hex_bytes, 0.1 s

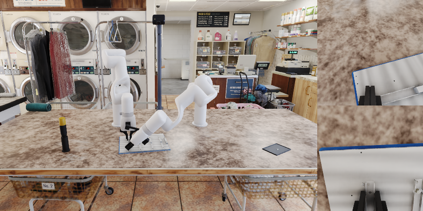R -203 592 1339, 0 100 0, 99 0 11, 11. L -179 588 1184, -71 70 8, 12 1 99, 0. Camera 627, 0 27 96, 100 0 0

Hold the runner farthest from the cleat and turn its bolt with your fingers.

800800800800800800FF97EC801811800800800FFF
